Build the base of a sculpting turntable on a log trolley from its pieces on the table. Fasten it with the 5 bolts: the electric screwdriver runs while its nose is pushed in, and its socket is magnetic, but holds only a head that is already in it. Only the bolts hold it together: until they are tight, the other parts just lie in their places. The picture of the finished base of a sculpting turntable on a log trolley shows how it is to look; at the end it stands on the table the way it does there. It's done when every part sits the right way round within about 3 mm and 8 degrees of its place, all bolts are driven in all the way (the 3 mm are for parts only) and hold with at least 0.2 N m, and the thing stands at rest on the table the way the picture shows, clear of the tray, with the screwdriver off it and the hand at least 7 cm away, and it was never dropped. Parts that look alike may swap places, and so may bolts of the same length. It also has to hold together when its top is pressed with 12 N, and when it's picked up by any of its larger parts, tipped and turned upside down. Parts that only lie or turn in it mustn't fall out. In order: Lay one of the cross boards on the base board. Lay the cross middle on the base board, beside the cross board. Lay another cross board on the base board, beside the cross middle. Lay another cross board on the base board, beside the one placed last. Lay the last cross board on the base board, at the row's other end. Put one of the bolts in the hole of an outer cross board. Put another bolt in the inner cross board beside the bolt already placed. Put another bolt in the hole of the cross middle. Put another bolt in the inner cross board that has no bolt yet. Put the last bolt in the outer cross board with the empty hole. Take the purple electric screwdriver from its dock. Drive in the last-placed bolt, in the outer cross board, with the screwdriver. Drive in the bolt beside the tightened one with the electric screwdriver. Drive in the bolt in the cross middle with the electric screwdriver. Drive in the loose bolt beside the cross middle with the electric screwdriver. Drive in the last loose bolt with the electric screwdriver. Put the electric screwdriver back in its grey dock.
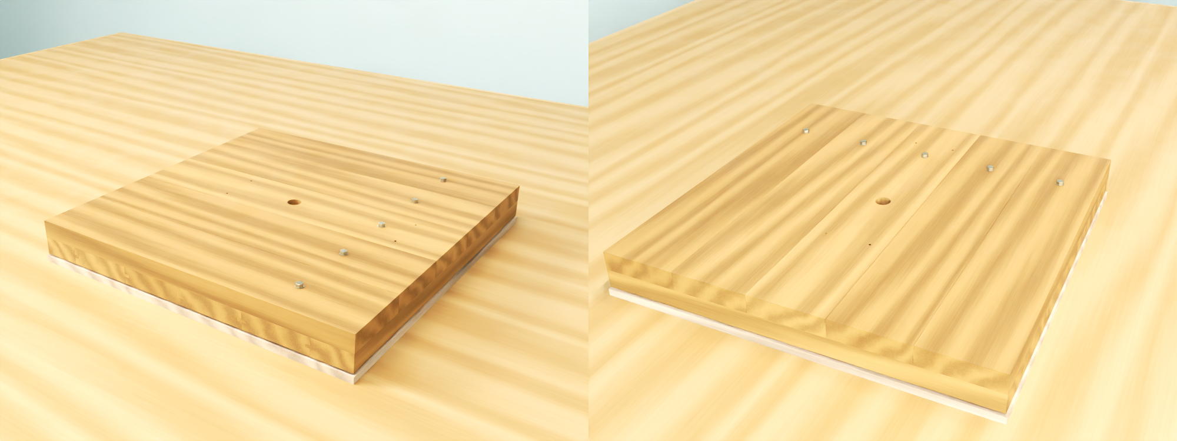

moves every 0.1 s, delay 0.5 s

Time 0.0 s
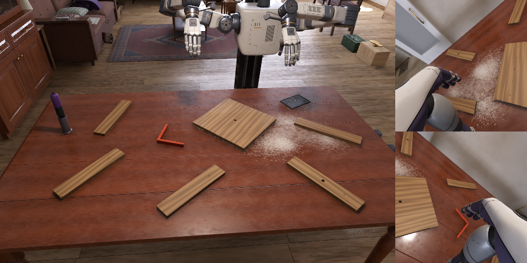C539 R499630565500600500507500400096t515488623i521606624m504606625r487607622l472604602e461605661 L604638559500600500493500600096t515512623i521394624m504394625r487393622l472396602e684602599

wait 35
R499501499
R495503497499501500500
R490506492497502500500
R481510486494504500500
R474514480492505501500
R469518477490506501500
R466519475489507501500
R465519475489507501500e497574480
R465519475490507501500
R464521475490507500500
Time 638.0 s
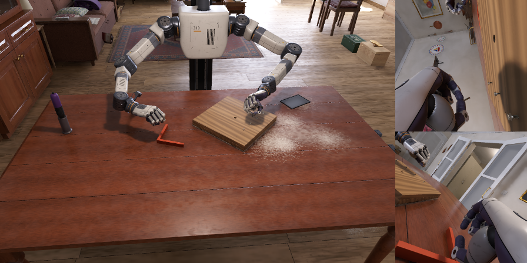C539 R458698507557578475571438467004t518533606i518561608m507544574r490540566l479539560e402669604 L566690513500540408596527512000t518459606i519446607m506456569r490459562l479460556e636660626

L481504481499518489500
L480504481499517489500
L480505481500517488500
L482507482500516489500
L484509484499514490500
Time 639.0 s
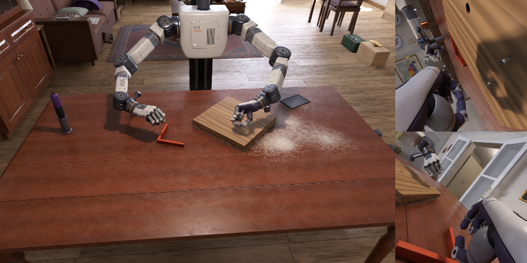C539 R457698507557578475571438467004t518533606i518561608m507544574r490540566l479539560e402668604 L546694496464544418589490455000t518459606i519446607m506456569r490459562l479460556e612655599

hold
L500500500
hold
hold
hold
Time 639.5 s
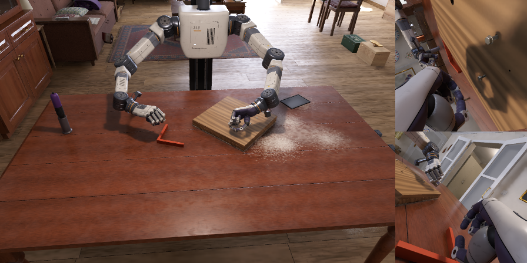C539 R458698507557578475571438467004t518533606i518561608m507544574r490540566l479539560e402668604 L543698493459546421584485448000t518459606i519446607m506456569r490459562l479460556e602655593

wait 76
L500501500
L501504500
L501507500
L501509501
L500509501
L500508501
L500506500
L500504500
L500503500
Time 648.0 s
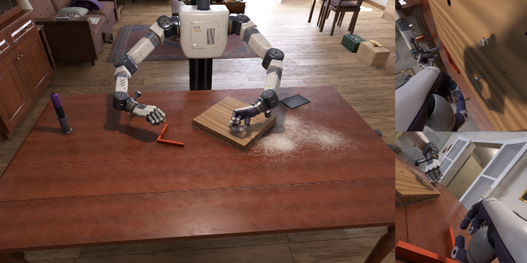C539 R458698507557578475571438467004t518533606i518561608m507544574r490540566l479539560e402668604 L543699493459546421584484448000t518459606i519446607m506456569r490459562l479460556e601655593

hold
L501501501
L502501501
L502501500
hold
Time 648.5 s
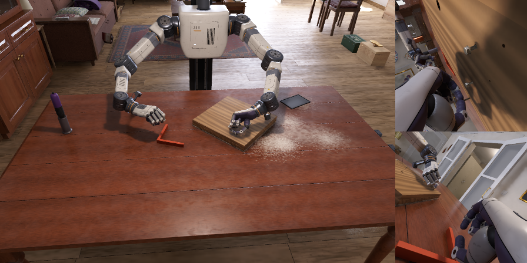C539 R458698507557578475571438467004t518533606i518561608m507544574r490540566l479539560e402668604 L543703494459546421584484448000t518459606i519446607m506456569r490459562l479460556e600657593

L499500499
L498500499
hold
L500500501
L501501501
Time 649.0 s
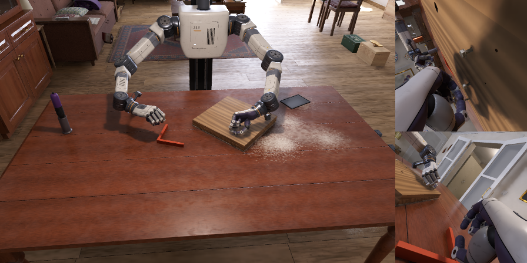C539 R458698507557578475571438467004t518533606i518561608m507544574r490540566l479539560e402668604 L544703494460546421584484448000t518459606i519446607m506456569r490459562l479460556e601658594

hold
hold
L500501500
L500501501
L499501502
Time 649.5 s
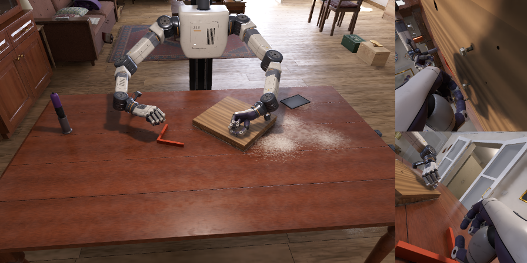C539 R458698507557578475571438467004t518533606i518561608m507544574r490540566l479539560e402668604 L543703494459546421584484448000t518459606i519446607m506456569r490459562l479460556e600657593

hold
hold
hold
hold
hold
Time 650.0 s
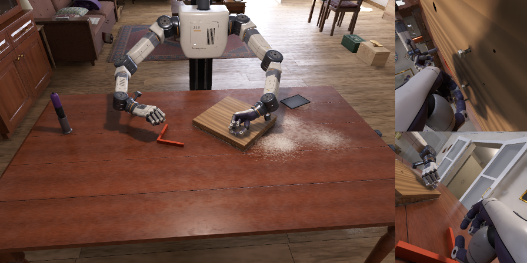C539 R458698507557578475571438467004t518533606i518561608m507544574r490540566l479539560e402668604 L543704494459546421584484448000t518459606i519446607m506456569r490459562l479460556e601658594

hold
hold
hold
hold
hold
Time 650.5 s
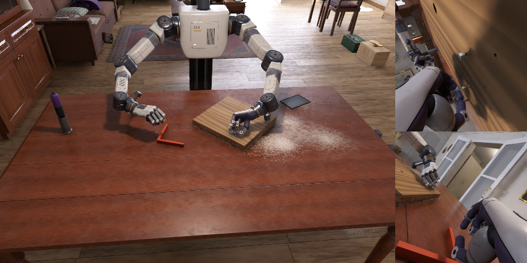C539 R458698507557578475571438467004t518533606i518561608m507544574r490540566l479539560e402668604 L543704494460546421584484448000t518460606i519446607m506456569r490459562l479460556e601658594

hold
hold
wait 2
Lt501499499
hold
hold
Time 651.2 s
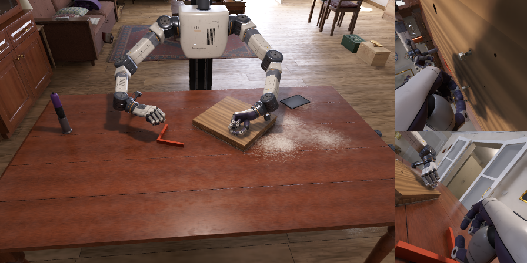C539 R458698507557578475571438467004t518533606i518561608m507544574r490540566l479539560e402668604 L543704494459546421584484448000t518460606i519446607m506456569r490459562l479460556e601658594

hold
hold
hold
hold
hold
hold
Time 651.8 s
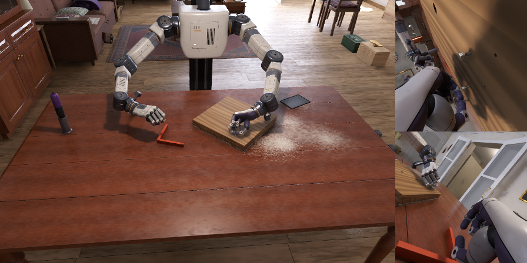C539 R458698507557578475571438467004t518533606i518561608m507544574r490540566l479539560e402668604 L543704494459546421584484448000t518460606i519446607m506456569r490459562l479460556e601658594

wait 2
Lt499499500
hold
L501500500t500499500
L502500500
L503501500
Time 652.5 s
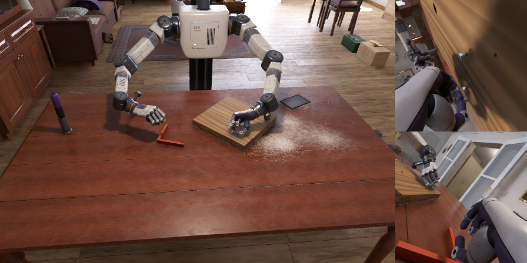C539 R458698507557578475571438467004t518533606i518561608m507544574r490540566l479539560e402668604 L543704494459546421584484448000t518460606i519446607m506456570r490459562l479460556e601658594

L503501499
L503501499
hold
L501501500
L501502500
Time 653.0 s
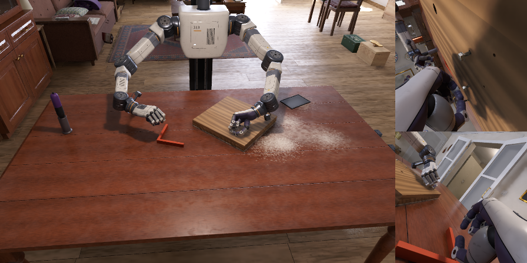C539 R458698507557578475571438467005t518533606i518561608m507544574r490540566l479539560e402668604 L543704494459546421584484448000t518460606i519446607m506456570r490459562l479460556e601658594

hold
Lt500502500i500498500
Lt500505500i500496500
Lt500506500i499494500m500500501r500500501l500500501
Lt500505500i499495500m500500503r500501503l500501502
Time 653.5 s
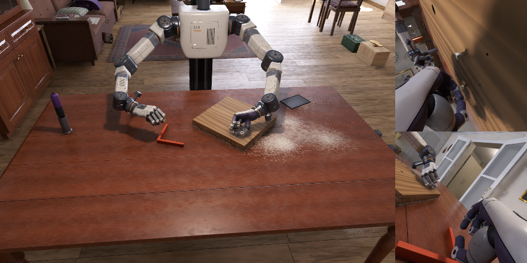C539 R458698507557578475571438467004t518533606i518561608m507544574r490540566l479539560e402668604 L544704494459546421584484448000t518459606i519446607m506456570r490459562l479460556e601658594

Lm500500503r500501503l500501503
Lm500500503
Lr500500502
hold
hold
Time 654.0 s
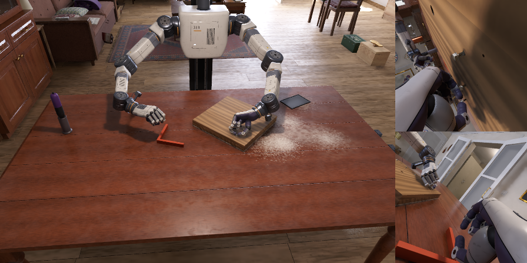C539 R458698507557578475571438467004t518533606i518561608m507544574r490540566l479539560e402668604 L545705494459546421584484448001t518464606i518441607m506456570r490459562l479460556e601658594

hold
hold
Ll500500501
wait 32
L499500499
L499500498
L498499496t500501500
L497499494
L496499492i500499500
L495499492
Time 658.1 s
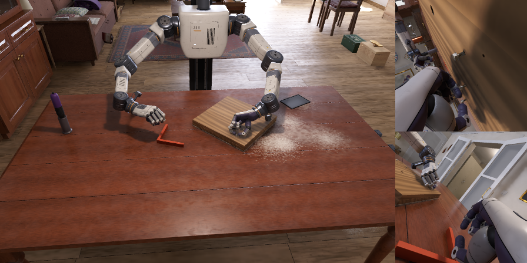C539 R458698507557578475571438467004t518533606i518561608m507544574r490540566l479539560e402668604 L545705494459546421584484448004t518467606i518439607m506457574r490460566l479461560e601658594

L496499492
L496499493
L497500494
hold
hold
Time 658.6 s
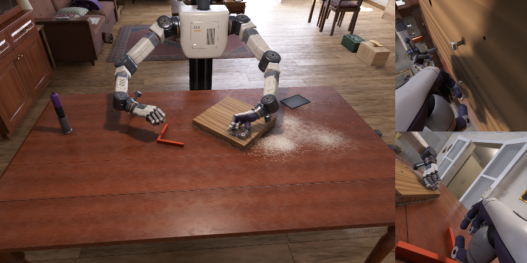C539 R458698507557578475571438467004t518533606i518561608m507544574r490540566l479539560e402668604 L543705491459546421584485448005t518467606i518439607m506457574r490460566l479461560e597658592

hold
Lt500495500i501505500
hold
Li500505500
Li500505500
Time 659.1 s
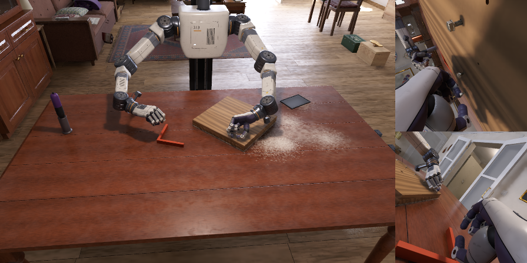C539 R457698507557578475571438467004t518533606i518561608m507544574r490540566l479539560e402668604 L542704489459546421584484448005t518467606i518438608m506456574r490460566l479461560e591657590

Li500505500
Lt500499500i501505500
Lt500498501
Lt500496501
Lt500496500
Lt500499499i500502499
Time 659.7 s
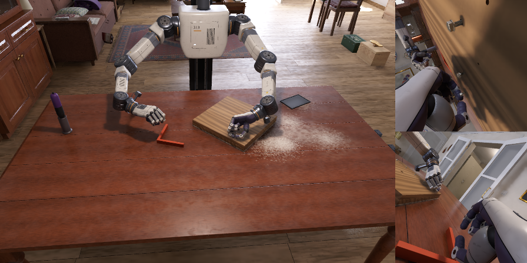C539 R458698507557578475571438467004t518533606i518561608m507544574r490540566l479539560e402668604 L542704489459546421584484448000t518462606i519445608m506457574r490460566l479461560e591657590

Lt500497497i500505497m500500499r500500498l500499498
Lt501494496i501507496m500500497r500500497l500500497
Lm500500497r500500497
L501500502i501506496m500500497r500500497l500500497
L501500503m500500497r500500497
L502500504m500500497r500500497l501499498
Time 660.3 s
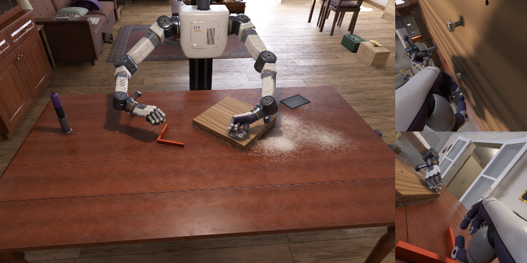C539 R458698507557578475571438467004t518533606i518561608m507544574r490540566l479539560e402668604 L542704489459546421584484448000t518460607i519448608m506457574r490460566l479461560e591657590

L502500504m500500497r500500497l500499498
L503500505m500500497r500500497l500500498
L503500505m500500497l500500498
L503500504m500500497r499499498l500499498
L502500503i501505497l500499499
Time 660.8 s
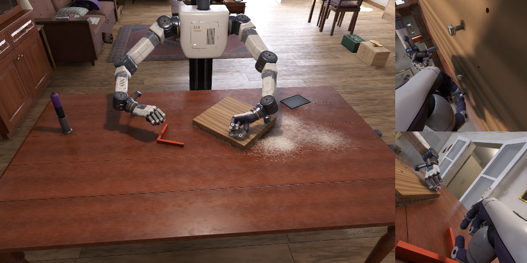C539 R458698507557578475571438467004t518533606i518561608m507544574r490540566l479539560e402668604 L542704490459547421584484448000t518460606i519450607m506456569r490460561l479461555e592657590

Lt500498498i500500498m500500502r500500502l500500501
Lt500504500i499492500m500500506r500501506l500501505
Lt500508502i499489501m500499508r500501508
Lt500508501i499490501m500500506l500501505
Li499495500m500500505l500501504
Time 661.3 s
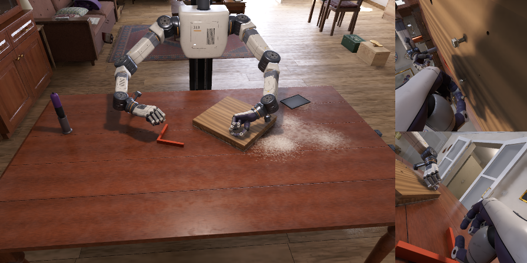C539 R457698507557578475571438467004t518533606i518561608m507544574r490540566l479539560e402668604 L543704492459546421584484448000t518460606i519450608m507456564r490459557l479459552e597658592

hold
Lr500500501l500500501
hold
hold
hold
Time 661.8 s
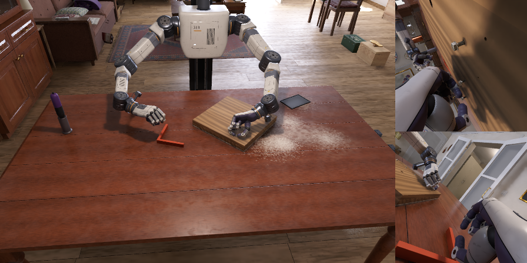C539 R458698507557578475571438467005t518533606i518561608m507544574r490540566l479539560e402668604 L543705492460547421584484448005t517467607i518439608m507456572r490460565l479461558e597658592

hold
hold
hold
hold
hold
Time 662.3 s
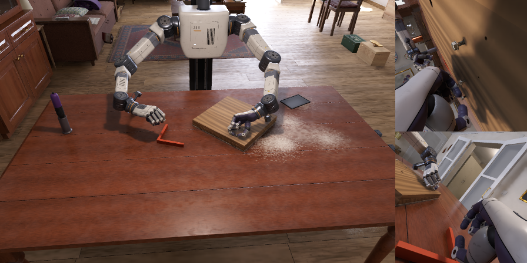C539 R458698507557578475571438467005t518533606i518561608m507544574r490540566l479539560e402668604 L543704492459546421584484448006t517468607i518438607m507456575r490460566l479461560e597658592

hold
hold
hold
hold
hold
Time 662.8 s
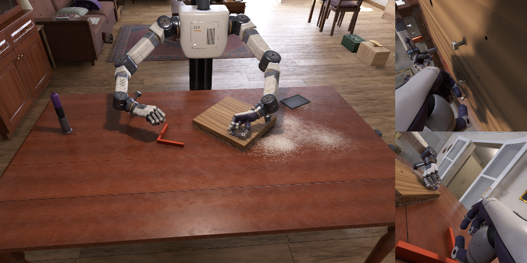C539 R458698507557578475571438467005t518533606i518561608m507544574r490540566l479539560e402668604 L543704492459546421584484448006t517468607i518438607m507456575r490460566l479461560e597658592

hold
hold
hold
hold
hold
